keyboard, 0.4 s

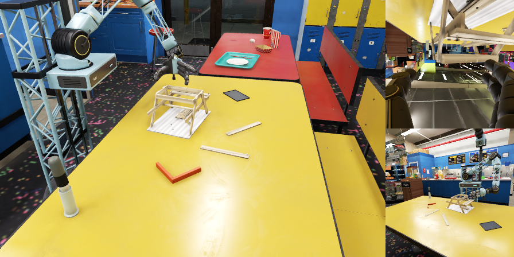R -118 545 1515, -2 21 -98, 100 -3 -3, 136, tips 0 -81 176, 30 78 178, 0 78 179, -30 124 157. Base. Camera 729, 0 49 87, 100 1 0

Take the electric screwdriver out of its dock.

> a29 r30 s75 i7 e5 l4 x25 thumb 0 7 -1 index 0 -14 0 middle 0 -13 -1
